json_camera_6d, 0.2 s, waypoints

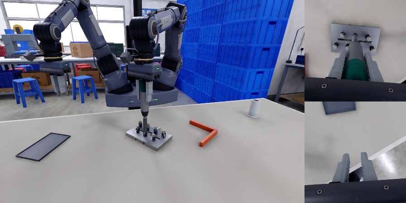R -394 -51 668, -1 93 36, -96 -11 26, 20. L -28 -16 562, 0 93 36, -79 -22 57, 30. Base. Camera 369, 0 -93 -36
{"right": {"position": [-0.394, -0.051, 0.668], "rotation": [-0.287, 0.344, -0.894, -0.958, -0.114, 0.264], "gripper": 0.020}, "left": {"position": [-0.028, -0.016, 0.562], "rotation": [-0.616, 0.280, -0.737, -0.788, -0.223, 0.574], "gripper": 0.030}, "base": [0.000, 0.000, 0.000]}

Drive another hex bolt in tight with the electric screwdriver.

{"right": {"position": [-0.394, -0.050, 0.668], "rotation": [-0.287, 0.343, -0.894, -0.958, -0.115, 0.263], "gripper": 0.020}, "left": {"position": [-0.028, -0.011, 0.564], "rotation": [-0.616, 0.276, -0.738, -0.787, -0.224, 0.574], "gripper": 0.000}, "base": [0.000, 0.000, 0.000]}
